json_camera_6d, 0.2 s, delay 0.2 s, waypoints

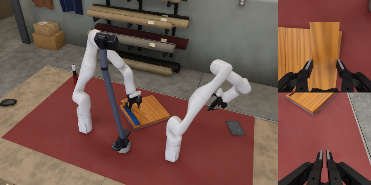R 526 117 1810, -54 52 66, 43 -50 75, 8. L -31 119 1836, 18 85 49, -86 38 -35, 59. Camera 2074, 1 -80 -60
{"right": {"position": [0.526, 0.117, 1.810], "rotation": [-0.724, -0.688, -0.052, 0.426, -0.505, 0.751], "gripper": 0.008}, "left": {"position": [-0.031, 0.119, 1.836], "rotation": [0.486, 0.356, -0.798, -0.855, 0.381, -0.351], "gripper": 0.059}}

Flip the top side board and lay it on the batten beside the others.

{"right": {"position": [0.602, 0.158, 1.803], "rotation": [-0.860, -0.509, 0.037, 0.357, -0.547, 0.757], "gripper": 0.009}, "left": {"position": [-0.051, 0.161, 1.844], "rotation": [0.441, 0.529, -0.725, -0.892, 0.346, -0.290], "gripper": 0.054}}
